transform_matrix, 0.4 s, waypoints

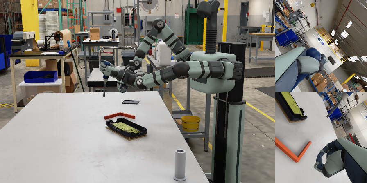R 509 -272 138, 10 -5 -99, 95 29 8, 0, tips 14 33 90, 16 43 92, 5 37 53, -8 36 47. L 692 -143 355, 39 -82 43, -88 -47 -10, 0, tips 31 -54 86, 16 -29 65, 5 -27 63, -7 -23 59. Base. Camera 1300 1561 589, -43 -88 -22, -90 44 -1
right matrix: -0.281 0.954 0.101 0.509 0.957 0.287 -0.050 -0.272 -0.077 0.083 -0.994 0.138; gripper: 0.000; thumb: 0.014 0.033 0.090; index: 0.016 0.043 0.092; middle: 0.005 0.037 0.053; ring: -0.008 0.036 0.047
left matrix: -0.281 -0.878 0.388 0.692 0.335 -0.469 -0.817 -0.143 0.899 -0.100 0.426 0.355; gripper: 0.000; thumb: 0.031 -0.054 0.086; index: 0.016 -0.029 0.065; middle: 0.005 -0.027 0.063; ring: -0.007 -0.023 0.059
base: 0.000 0.000 0.000

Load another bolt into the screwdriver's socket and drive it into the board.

right matrix: -0.526 0.804 0.276 0.537 0.763 0.590 -0.265 -0.233 -0.376 0.071 -0.924 0.151; thumb: 0.015 0.041 0.086; index: 0.018 0.032 0.084; ring: -0.008 0.037 0.047
left matrix: -0.280 -0.878 0.388 0.692 0.333 -0.468 -0.818 -0.143 0.900 -0.100 0.424 0.355; thumb: 0.028 -0.064 0.079; index: 0.017 -0.037 0.043; middle: 0.005 -0.037 0.045; ring: -0.008 -0.036 0.040
